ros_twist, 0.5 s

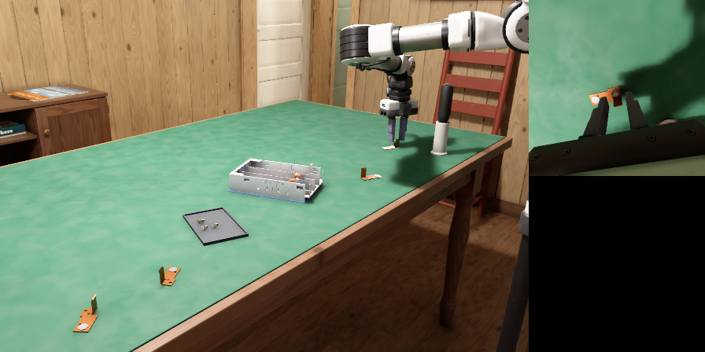R 630 -227 794, -3 1 -100, -46 -89 0, 28. Base. Camera -81 1170 1224, 63 -69 -35, -74 -68 0

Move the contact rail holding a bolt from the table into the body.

twist: {linear: {x: -0.003, y: 0.000, z: -0.007}, angular: {x: -0.01, y: -0.04, z: 0.00}}
gripper: {position: 0.025}
cmd_vel: {linear: {x: 0.000, y: 0.000}, angular: {z: 0.000}}
